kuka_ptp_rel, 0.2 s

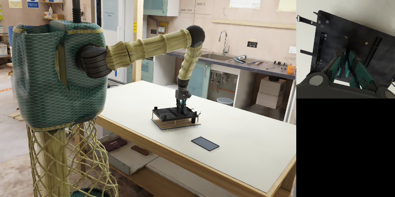R joints 107 15 40 92 111 46 -19, 766 -37 95, 0 0 -100, -99 17 0, 12. Torso joints 741. Base. Camera -386 -1391 800, 51 79 -34, 85 -53 4

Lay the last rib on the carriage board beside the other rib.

PTP_REL {A1 0.02, A2 -0.09, A3 -0.07, A4 -0.07, A5 0.09, A6 0.06, A7 0.43}
GRIP(21.9)
